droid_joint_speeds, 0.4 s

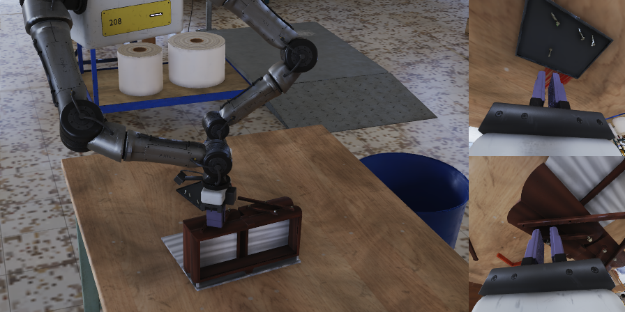R joints 48 12 -78 72 50 -79 19, 503 -23 182, 0 0 -100, -65 76 0, 15. L joints 42 40 -130 110 15 -56 -144, 143 222 63, 0 0 -100, -97 -24 0, 10. Torso joints 582. Base. Camera 1778 -906 1174, -71 52 -46, 58 81 2

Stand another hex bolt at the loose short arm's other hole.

[0.19, 0.02, -0.29, -0.07, 0.24, 0.18, -1.93, 0.89, 0.00, 0.00, 0.00, 0.00, 0.00, 0.00, 0.00, 0.89, 0.000, 0.000, 0.000, 0.000]
